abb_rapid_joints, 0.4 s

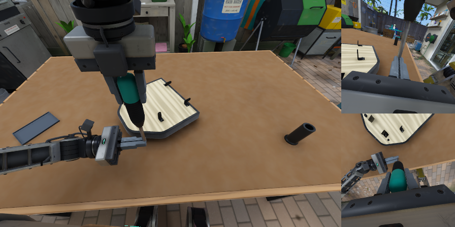R joints 127 -3 -99 92 -53 80 81, 311 99 302, 0 0 -100, 13 -99 0, 36. L joints 30 71 -77 115 5 40 -141, 306 107 114, 17 -99 0, -98 -17 1, 2. Torso joints 378. Base. Head 4 50. Camera 117 5 486, 64 4 -77, 7 -100 0
T_ROB_R: MoveAbsJ [127.0,-3.0,-98.8,91.8,-52.6,80.0,80.9], vmax, fine, tool0;
T_ROB_R: g_MoveTo 35.5;
T_ROB_L: MoveAbsJ [29.8,70.6,-77.3,114.9,4.9,39.5,-141.0], vmax, fine, tool0;
T_ROB_L: g_MoveTo 1.6;
Set_torso [377.8];
Set_base [0.0,0.0,0.0];
Set_head [3.9,50.0];

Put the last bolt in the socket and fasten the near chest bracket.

T_ROB_R: MoveAbsJ [127.1,-3.0,-98.8,91.9,-52.7,79.9,81.0], vmax, fine, tool0;
T_ROB_R: g_MoveTo 25.5;
T_ROB_L: MoveAbsJ [29.7,70.5,-77.3,114.7,4.9,39.6,-141.1], vmax, fine, tool0;
T_ROB_L: g_MoveTo 15.6;
Set_head [3.8,50.0];
